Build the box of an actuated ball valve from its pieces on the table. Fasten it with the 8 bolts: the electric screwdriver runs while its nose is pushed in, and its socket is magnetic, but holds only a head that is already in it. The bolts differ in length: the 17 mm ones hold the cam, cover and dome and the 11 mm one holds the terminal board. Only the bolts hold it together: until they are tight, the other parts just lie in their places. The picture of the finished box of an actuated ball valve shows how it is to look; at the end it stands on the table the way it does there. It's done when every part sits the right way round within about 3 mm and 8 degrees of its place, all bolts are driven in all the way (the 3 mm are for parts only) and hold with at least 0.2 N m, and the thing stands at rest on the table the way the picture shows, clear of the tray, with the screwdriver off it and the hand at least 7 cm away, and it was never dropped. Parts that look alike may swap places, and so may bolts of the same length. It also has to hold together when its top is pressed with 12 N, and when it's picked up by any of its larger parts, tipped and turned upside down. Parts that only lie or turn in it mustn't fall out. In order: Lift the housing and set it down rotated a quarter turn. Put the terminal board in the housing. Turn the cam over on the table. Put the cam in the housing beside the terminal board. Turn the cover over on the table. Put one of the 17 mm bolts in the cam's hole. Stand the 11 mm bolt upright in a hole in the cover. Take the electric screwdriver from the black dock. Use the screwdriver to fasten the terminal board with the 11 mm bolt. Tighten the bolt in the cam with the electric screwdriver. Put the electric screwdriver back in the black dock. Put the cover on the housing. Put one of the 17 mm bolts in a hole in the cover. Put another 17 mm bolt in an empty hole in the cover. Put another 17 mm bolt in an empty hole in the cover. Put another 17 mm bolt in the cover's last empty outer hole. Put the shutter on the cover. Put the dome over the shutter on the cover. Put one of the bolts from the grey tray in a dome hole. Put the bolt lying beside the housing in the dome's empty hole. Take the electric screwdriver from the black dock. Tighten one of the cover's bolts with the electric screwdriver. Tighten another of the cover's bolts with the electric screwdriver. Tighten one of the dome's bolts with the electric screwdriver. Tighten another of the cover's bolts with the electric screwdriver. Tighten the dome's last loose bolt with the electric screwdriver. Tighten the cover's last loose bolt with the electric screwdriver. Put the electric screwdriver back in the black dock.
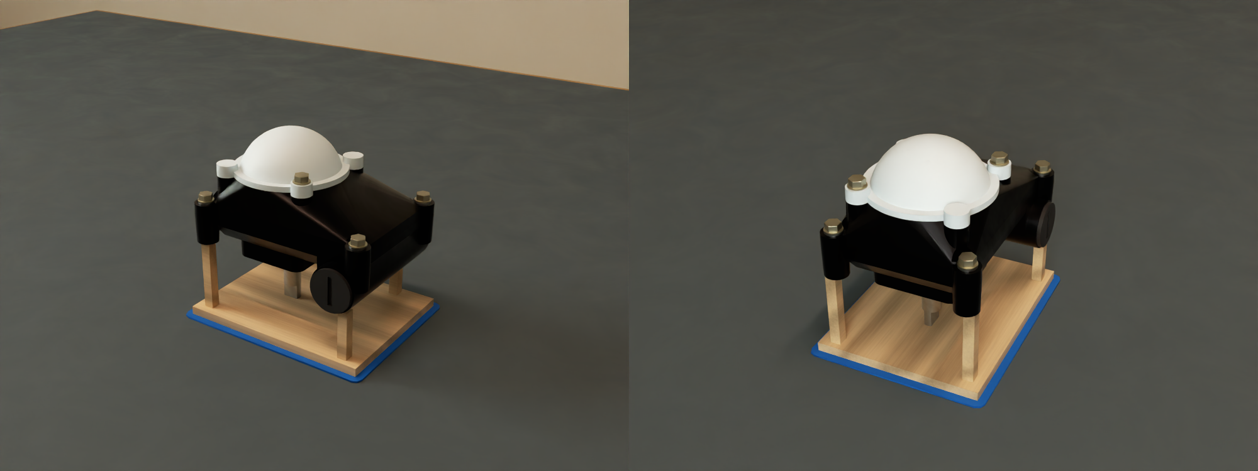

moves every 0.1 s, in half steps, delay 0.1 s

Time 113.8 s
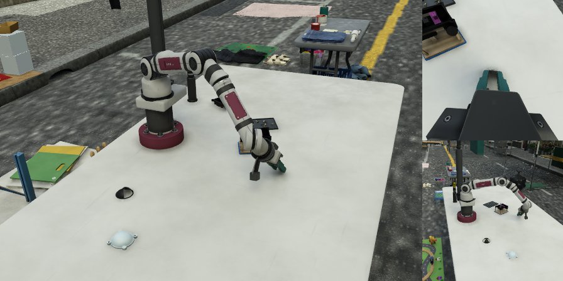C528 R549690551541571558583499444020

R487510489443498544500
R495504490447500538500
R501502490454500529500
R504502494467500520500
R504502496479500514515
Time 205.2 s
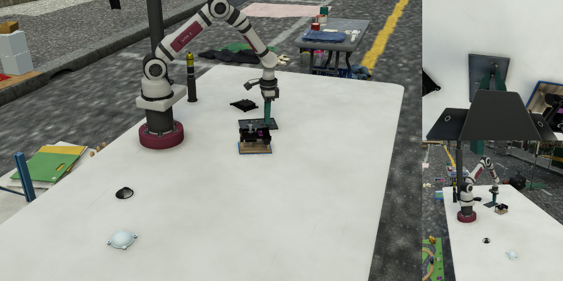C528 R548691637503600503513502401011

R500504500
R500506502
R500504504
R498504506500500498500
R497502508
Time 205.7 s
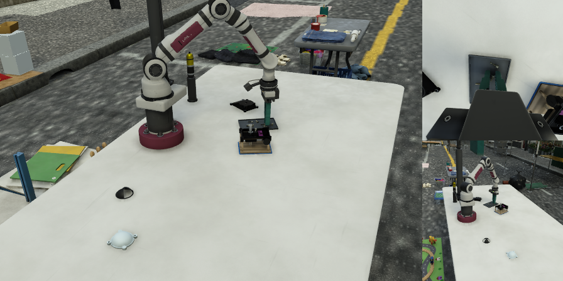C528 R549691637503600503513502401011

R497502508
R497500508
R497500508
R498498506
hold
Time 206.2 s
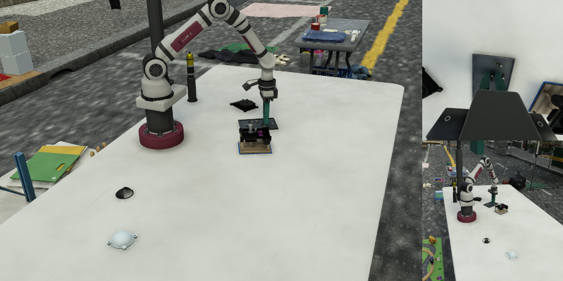C528 R548692639504600503513502401011

R500500502
hold
hold
hold
hold
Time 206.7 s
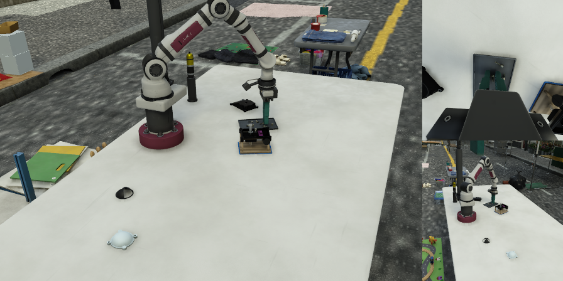C528 R548692640504600503513502401011

hold
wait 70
R500498500
R500496500
R498494500
R498490496
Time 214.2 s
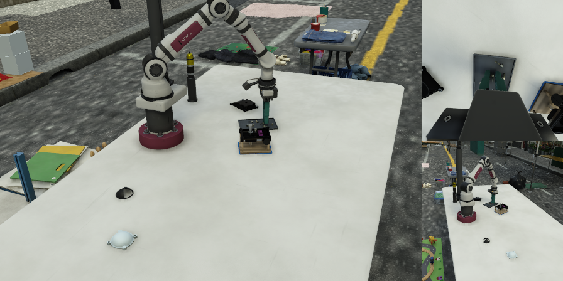C528 R548691640504600503513502401011

R497490490500502500500
R495490484500504500500
R492494478500504500500
R492500474500506500500
R492504476500506502500
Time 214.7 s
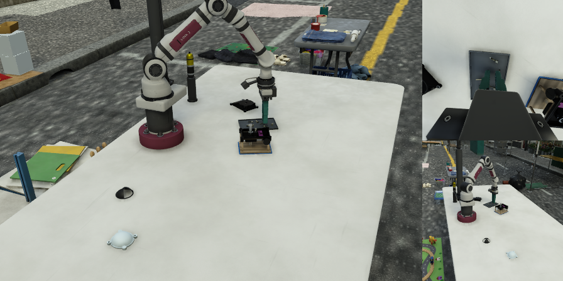C528 R546689636505600503511502401011

R493504480500504502500
R495504486
R497504492500502500500
R498506498
hold
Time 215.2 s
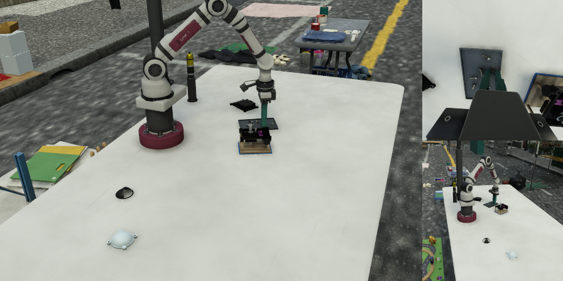C528 R545690632504600503507503400011

hold
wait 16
R500502500
R500504500498498500500
R498506502498502500500
R498504504500510500500
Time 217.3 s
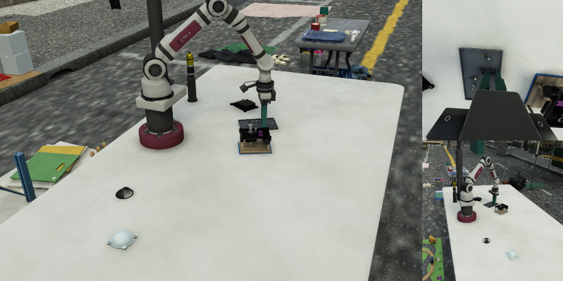C528 R545691632504600502508502400011

R498502504500514500500
R500500502500514500500
R500500500500512500500
hold
hold
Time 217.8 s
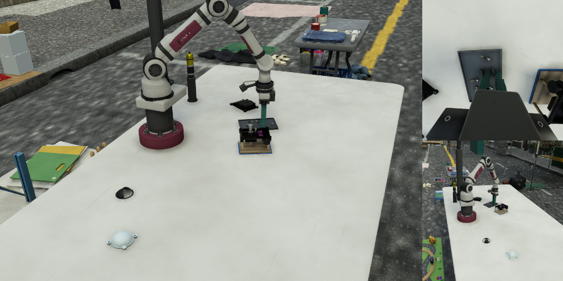C528 R544692633504600502497502400011

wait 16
R500500500500498498500
R500500500500496494500
R498500500499492490500
R498502498501488486500
R498504498501488486500
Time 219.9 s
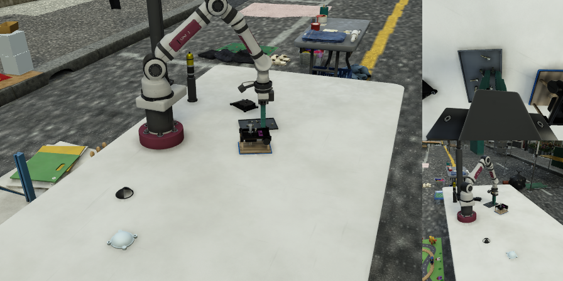C528 R544692633508600502500502400011

R498504498499490486500
R500502500499492490500
R500504502
R500506500500498498500
R502506500
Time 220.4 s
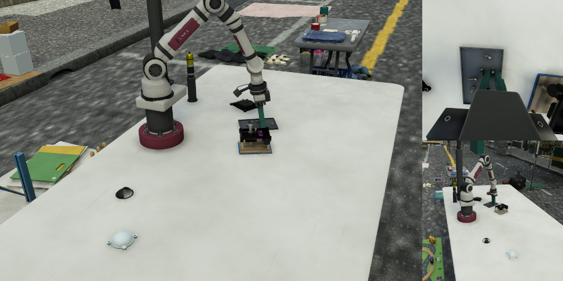C528 R544693633517598503508501400011

R500500500500500500500
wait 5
R500500500500500500489
hold
hold
hold
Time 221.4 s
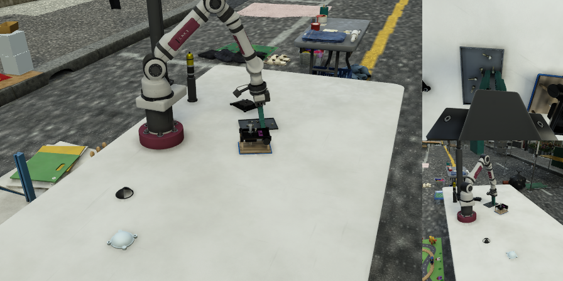C528 R544693633518598503508501400011

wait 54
R500494500
R500488502
R495482508500504506500
R487478517503508512500
R478476532505514520500
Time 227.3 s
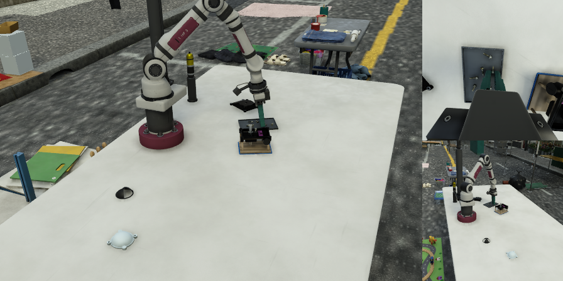C528 R544690633517599503507502400008

R469476546508520530500
R458480563513528539500
R449484578517534547500
R446484590522540553500
R445486600526544556500
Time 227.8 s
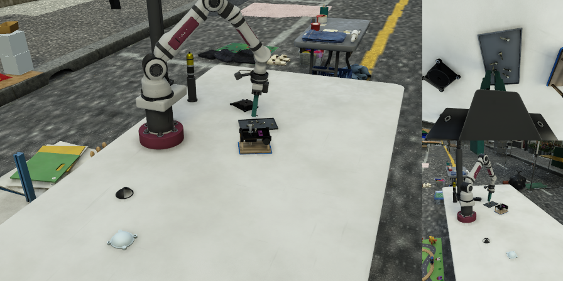C528 R535685647490599510485508402008

R446488610530548560500
R446490614536550562500
R450490614540550561500
R456490609544546559500
R467496595542540551500
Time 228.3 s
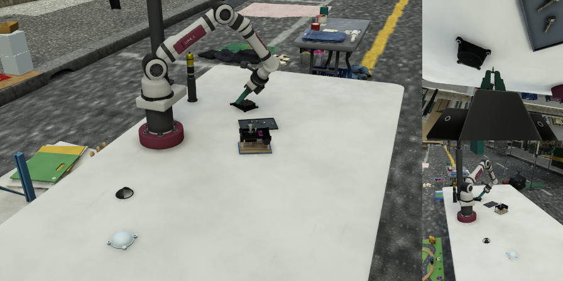C528 R520682675454576546440513421008

R475502578535532542500
R484510553524522528500
R490514533515514517500
R495514514509508507500
R500512504
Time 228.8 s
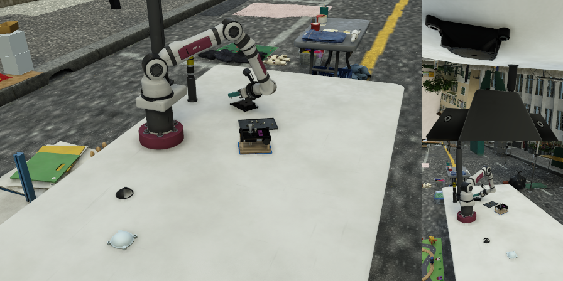C528 R514683693449543574420508440008

R502508500
hold
hold
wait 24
R500504500
R500508500
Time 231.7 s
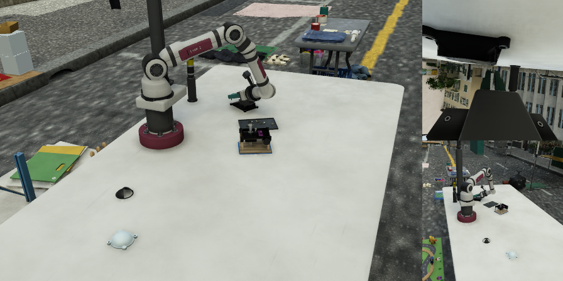C528 R514685694450542576419508442008

R498512500
R500514498500500502500
R500512498
hold
hold
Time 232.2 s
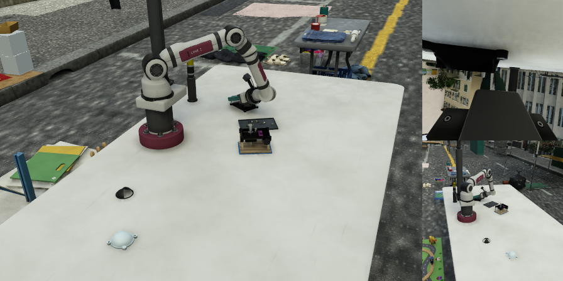C528 R514688693449541576419507442008

hold
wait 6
R500502500504500498500
R500502500508500497500
R500506500
R500508500
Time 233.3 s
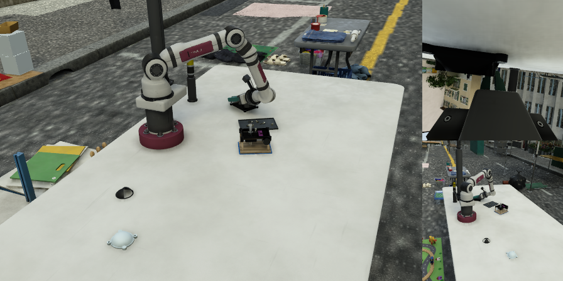C528 R514688693450540577419510442008

R500510500
R500500500
hold
hold
hold
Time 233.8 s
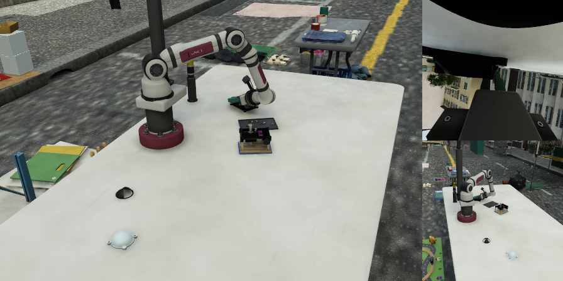C528 R514689693450539577419510442008

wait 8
R500502500
R500506500
R500508500
R500508500
hold
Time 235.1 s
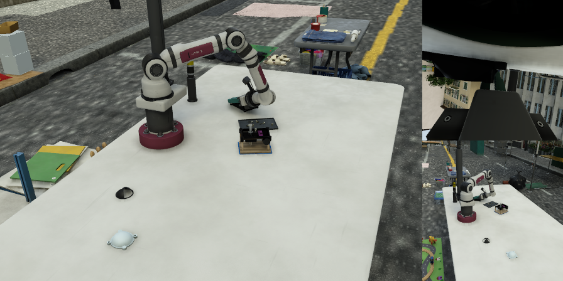C528 R514690693450539577419510442008

hold
hold
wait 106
R500500500500500500514
R500500500500500500503
hold
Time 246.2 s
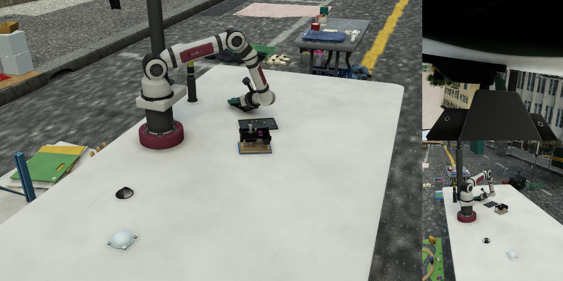C528 R514690693450539577419510442018

R502498498
R504494496
R506488494
R506480494
R506468500496498504500
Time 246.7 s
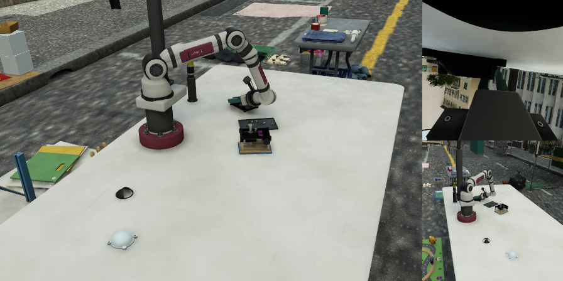C528 R515688692450539577419510442011

R503456508488494507540
R496446522477488512500
R488438535465484517500
R479434546453482519500
R469434550443482518500
